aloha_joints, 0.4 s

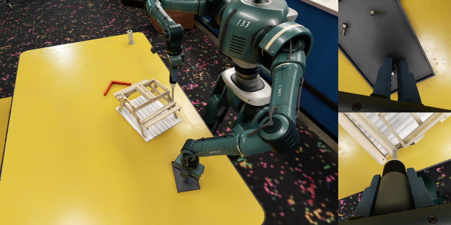R joints 92 34 -95 126 88 -86 102, 331 -86 269, 1 0 -100, -18 -98 0, 36. L joints 71 50 -114 90 75 -52 -97, 419 295 17, 0 0 -100, -58 82 0, 10. Torso joints 478. Base. Camera 667 712 885, -26 -66 -70, -93 37 0
[1.236, 0.872, -1.998, 1.567, 1.304, -0.901, -1.689, 0.09, 1.604, 0.594, -1.661, 2.194, 1.543, -1.495, 1.779, 0.32, 0.478, 0.000, 0.000, 0.000]

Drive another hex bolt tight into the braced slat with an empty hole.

[1.231, 0.870, -1.998, 1.563, 1.301, -0.896, -1.688, 0.09, 1.605, 0.594, -1.660, 2.195, 1.546, -1.497, 1.781, 0.00, 0.478, 0.000, 0.000, 0.000]
